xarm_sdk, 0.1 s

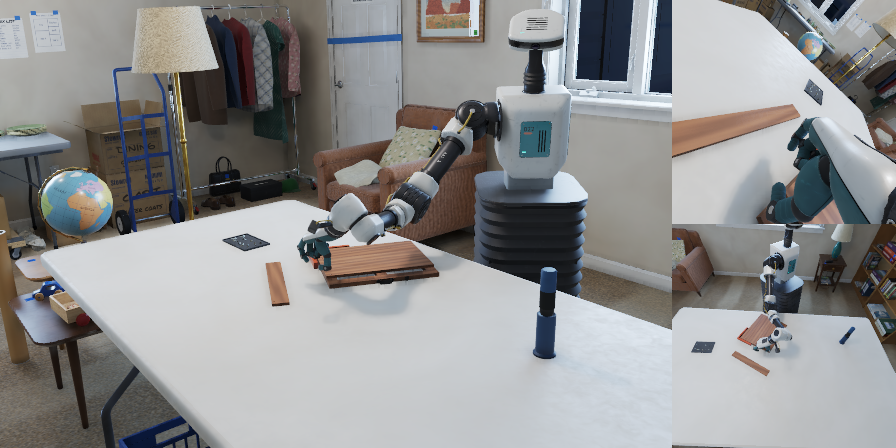R 427 -620 53, -8 -10 -99, -63 -77 13, 28, tips 16 17 107, 16 77 107, 6 43 74, -10 40 66, -21 39 59. Base. Camera 2100 -298 692, -95 -14 -29, -14 99 -4
arm.set_servo_cartesian([426.9, -619.7, 52.7, 172.5, -0.3, -39.1])
arm.set_gripper_position(250)
arm.move_thumb(15.8, 16.7, 106.8)
arm.move_index(16.2, 76.7, 107.0)
arm.move_middle(6.4, 43.2, 73.9)
arm.move_ring(-9.9, 39.9, 65.7)
arm.move_little(-21.2, 39.0, 59.2)
base.move(0.0, 0.0, 0.0)

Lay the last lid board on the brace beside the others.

arm.set_servo_cartesian([426.3, -623.9, 53.6, 172.5, -0.2, -37.6])
arm.set_gripper_position(249)
arm.move_thumb(15.7, 16.8, 106.8)
arm.move_index(15.6, 76.3, 107.1)
arm.move_middle(6.4, 43.2, 74.0)
arm.move_ring(-9.9, 39.9, 65.8)
arm.move_little(-20.5, 38.2, 58.4)
base.move(-0.1, -0.1, 0.0)
